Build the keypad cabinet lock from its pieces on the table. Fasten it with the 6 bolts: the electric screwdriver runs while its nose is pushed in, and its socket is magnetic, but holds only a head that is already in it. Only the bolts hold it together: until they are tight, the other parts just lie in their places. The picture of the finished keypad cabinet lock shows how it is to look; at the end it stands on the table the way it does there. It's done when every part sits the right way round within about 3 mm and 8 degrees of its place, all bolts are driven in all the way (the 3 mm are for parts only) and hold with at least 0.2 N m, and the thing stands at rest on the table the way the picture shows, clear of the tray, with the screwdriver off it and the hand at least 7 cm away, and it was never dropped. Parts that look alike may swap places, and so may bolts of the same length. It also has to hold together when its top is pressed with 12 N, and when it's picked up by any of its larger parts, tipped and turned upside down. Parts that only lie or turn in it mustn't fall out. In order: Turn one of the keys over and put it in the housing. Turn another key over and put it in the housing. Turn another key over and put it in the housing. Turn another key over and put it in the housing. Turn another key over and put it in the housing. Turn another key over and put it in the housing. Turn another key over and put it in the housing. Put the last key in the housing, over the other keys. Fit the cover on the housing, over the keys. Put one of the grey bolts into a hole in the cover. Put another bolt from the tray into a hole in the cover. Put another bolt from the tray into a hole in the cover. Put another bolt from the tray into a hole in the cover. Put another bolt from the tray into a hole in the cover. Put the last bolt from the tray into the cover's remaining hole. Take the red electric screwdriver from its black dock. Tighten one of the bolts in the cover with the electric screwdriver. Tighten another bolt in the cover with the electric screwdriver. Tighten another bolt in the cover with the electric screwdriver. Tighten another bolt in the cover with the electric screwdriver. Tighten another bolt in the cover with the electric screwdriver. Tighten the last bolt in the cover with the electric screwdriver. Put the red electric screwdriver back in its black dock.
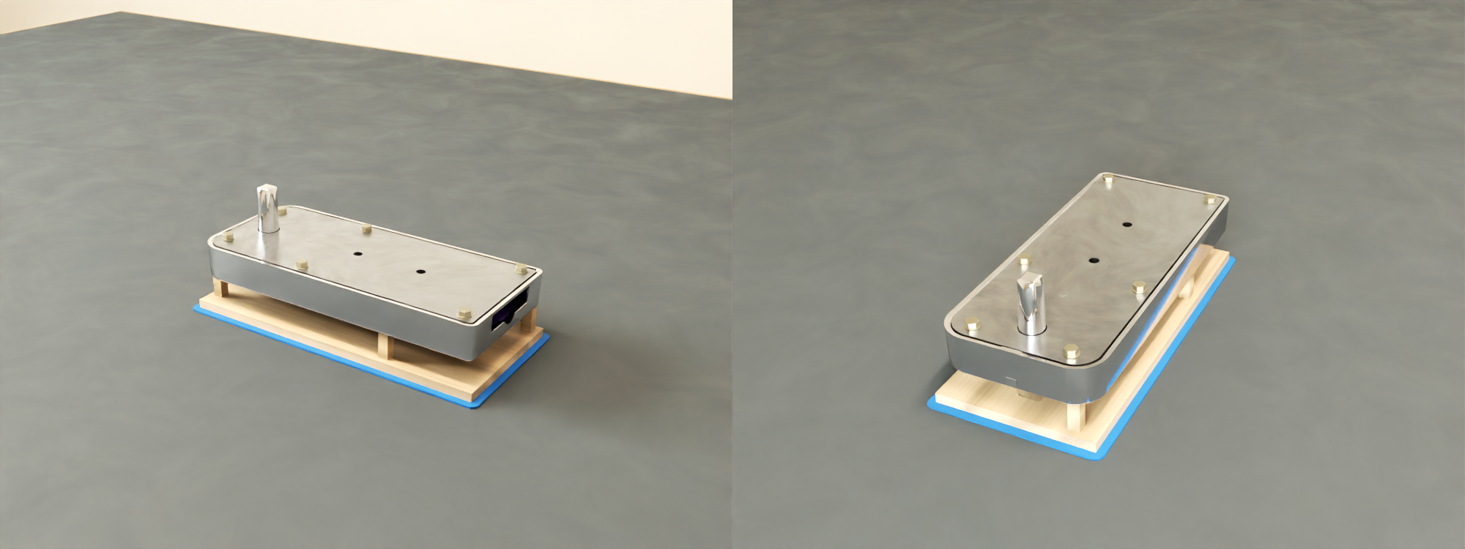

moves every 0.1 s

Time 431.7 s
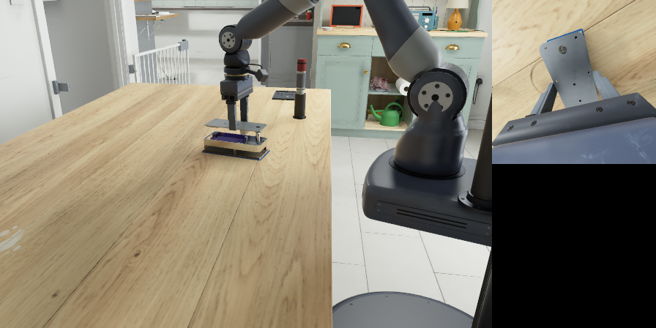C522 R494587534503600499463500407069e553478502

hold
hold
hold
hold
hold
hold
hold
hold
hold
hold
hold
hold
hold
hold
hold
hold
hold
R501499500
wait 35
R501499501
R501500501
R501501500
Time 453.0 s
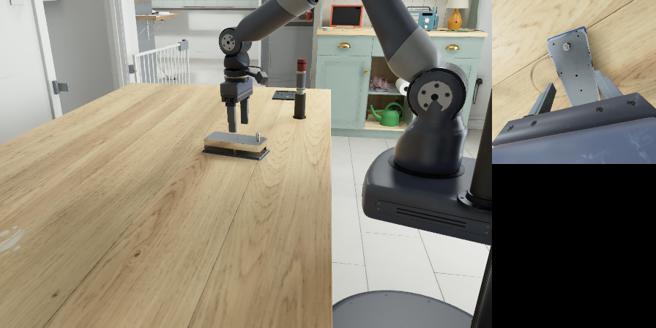C522 R494589536503600499463500407074e552479504

B509474500
B512465500
B514457501
B516450501
B518445500
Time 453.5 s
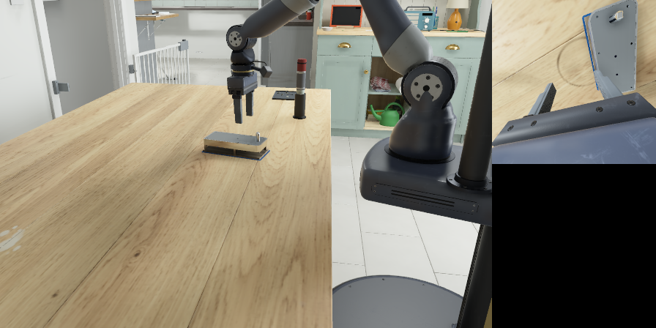C522 R498589559503600499463500407074e556479525

B520440500
B521436501
B521435501
B521435500
B521436500
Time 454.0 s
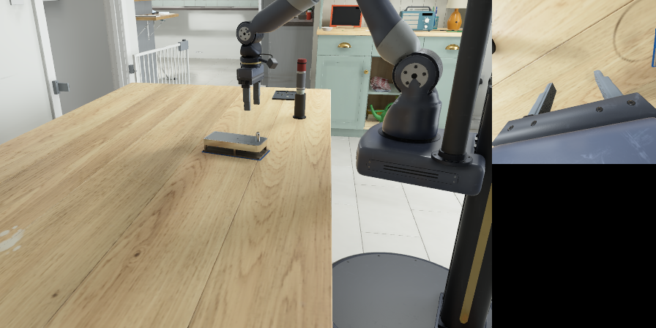C522 R504589595503600499463500407074e562479560

B520439500
B519443500
B517449501
B515454501
B512462500
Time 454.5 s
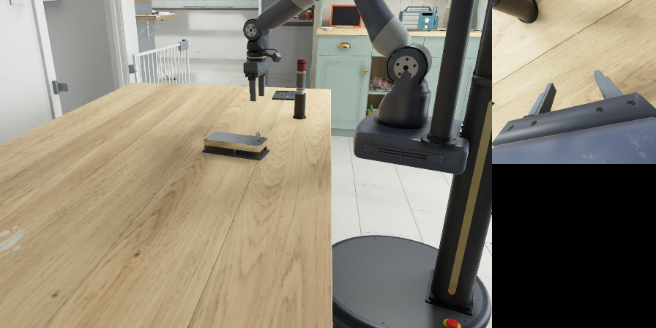C522 R509589624503600499463500407074e567479591

B509470500
B507480500
B504489500
hold
hold
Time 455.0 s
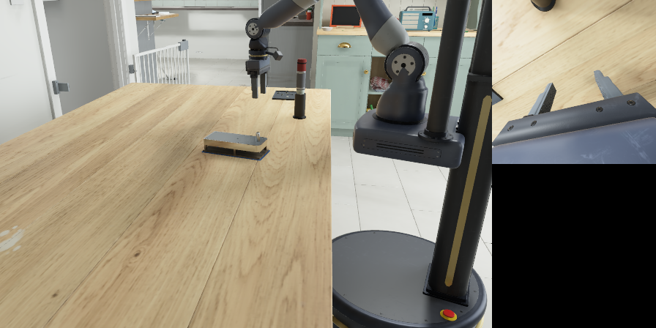C522 R511589631503600499463500407074e569479601

hold
hold
hold
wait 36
R502499502500499500503
R503500506500497500500
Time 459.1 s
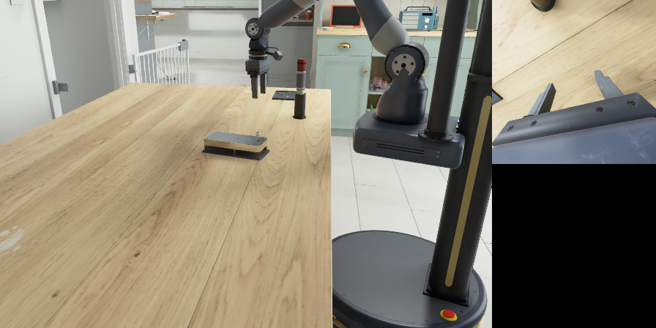C522 R511589632503600499464500407077e569479601

R506500513500493500488
R511501523500487501500
R515501533500482501479
R518502541499477501500
R520502546499475501487
